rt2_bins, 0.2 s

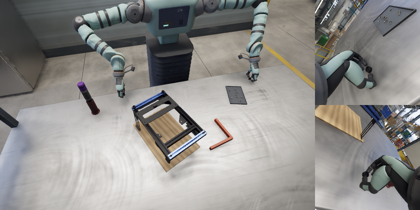R 422 -385 43, 0 0 -100, 97 -26 0, 5, tips 15 25 91, 15 50 92, 6 36 59. L 429 456 -2, 0 0 -100, -100 0 0, 16, tips 14 -19 90, 14 -60 91, 6 -37 62. Base. Camera 1114 -291 744, -63 10 -77, 20 98 -4

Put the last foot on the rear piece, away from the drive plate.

0 128 128 128 128 128 128 245 128 128 128 128 128 128 128 128 128 128 128 128 128 128 128 226 128 125 128 128 131 128 128 128 128 128 128 128
